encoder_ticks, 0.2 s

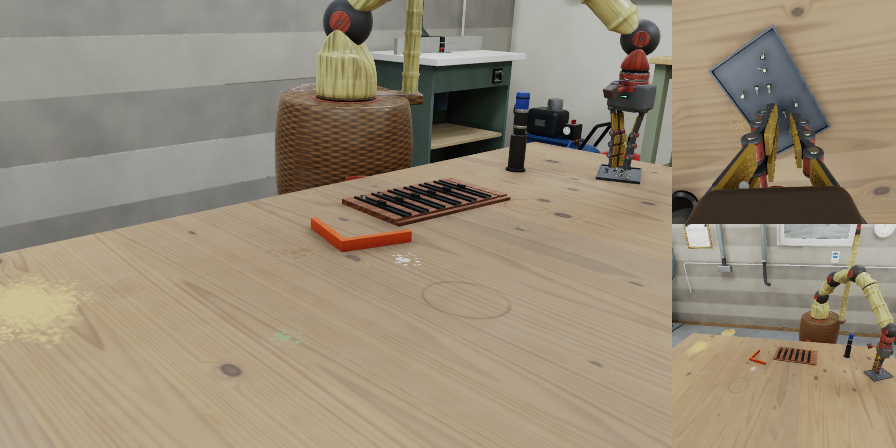R joints -60 40 22 72 0 46 -56, 376 604 43, 0 1 -100, 90 43 0, 15. Torso joints 165. Base. Camera 1772 -334 389, -93 17 -32, 17 98 2
1366,2501,2295,2864,2051,2577,1408,15,165,0,0,2048

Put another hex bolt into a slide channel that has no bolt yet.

1365,2502,2296,2864,2051,2574,1411,15,165,0,0,2048
